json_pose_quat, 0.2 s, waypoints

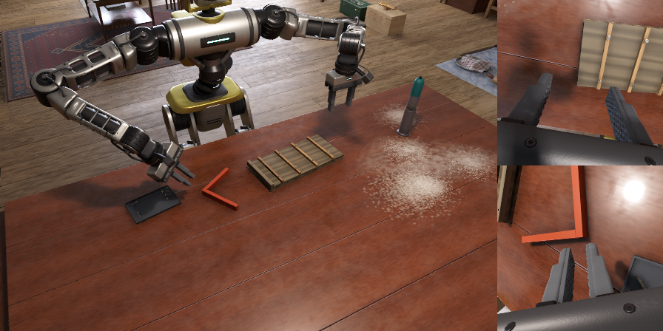R 365 -218 75, 14 59 -80, 58 -70 -41, 15. L 359 320 188, 0 0 -100, 0 -100 0, 60. Base. Camera 1241 -427 880, -69 32 -65, 43 90 -1
{"right": {"position": [0.365, -0.218, 0.075], "rotation": [0.276, -0.908, -0.271, -0.161], "gripper": 0.015}, "left": {"position": [0.359, 0.320, 0.188], "rotation": [0.001, -1.000, 0.000, 0.000], "gripper": 0.060}, "base": [0.000, 0.000, 0.000]}

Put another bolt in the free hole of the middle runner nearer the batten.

{"right": {"position": [0.359, -0.261, 0.060], "rotation": [0.231, -0.866, -0.393, -0.206]}, "left": {"position": [0.360, 0.320, 0.188]}}
